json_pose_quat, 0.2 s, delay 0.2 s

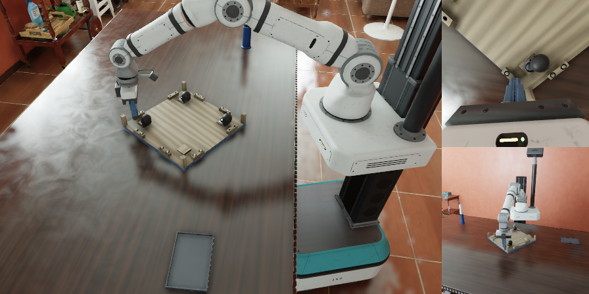R 744 -176 38, 0 0 -100, 3 100 0, 0. Base. Camera 612 829 776, -13 -72 -68, -99 17 0
{"arm": {"position": [0.744, -0.176, 0.038], "rotation": [0.002, 0.015, 1.000, 0.001], "gripper": 0.000}, "base": [0.000, 0.000, 0.000]}

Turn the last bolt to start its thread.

{"arm": {"position": [0.744, -0.176, 0.039], "rotation": [0.003, 0.013, 1.000, 0.000], "gripper": 0.015}}
